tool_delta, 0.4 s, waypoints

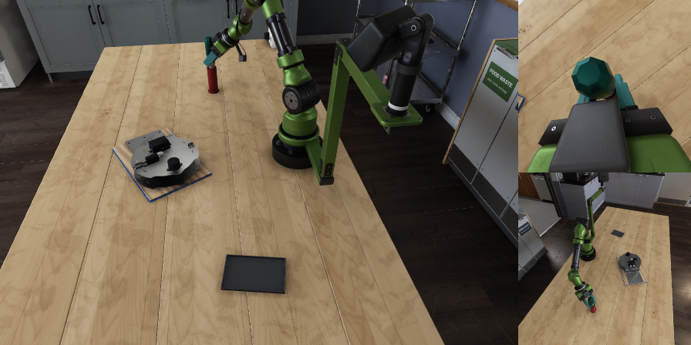R -198 628 1414, -63 74 25, 38 1 93, 38. Camera 765, 0 65 76, 100 0 0

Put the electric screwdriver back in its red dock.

R497500504500500500490
